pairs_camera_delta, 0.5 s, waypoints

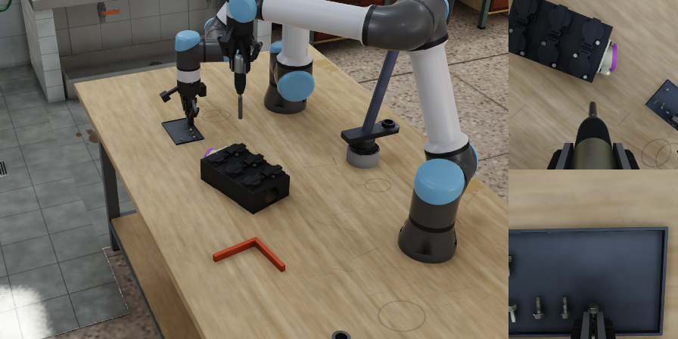R -211 -166 2324, -2 84 55, -40 -51 76, 2. L -41 -302 2028, -1 84 54, -89 -25 37, 34. Camera 1946, 2 -83 -55

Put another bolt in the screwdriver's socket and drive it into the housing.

R: position x=+11 y=-16 z=-26 rotation rx=-2.8 ry=-7.7 rz=-13.5 grip=-2 | L: position x=+0 y=-1 z=-1 grip=-9
